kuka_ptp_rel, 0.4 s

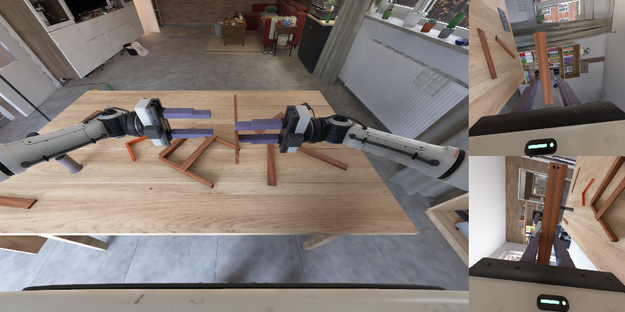R joints 68 50 -84 95 -8 46 -13, 466 -13 295, -1 100 -2, 2 -2 -100, 35. L joints 70 53 -85 87 -4 56 -14, 494 73 302, 0 -100 0, 0 0 100, 52. Torso joints 372. Base. Head 0 50. Camera 147 0 577, 64 0 -77, 0 -100 0

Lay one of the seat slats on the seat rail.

R: PTP_REL {A1 -0.41, A2 -0.43, A3 0.42, A4 0.23, A5 1.04, A6 -0.85, A7 0.56}
R: GRIP(0.1)
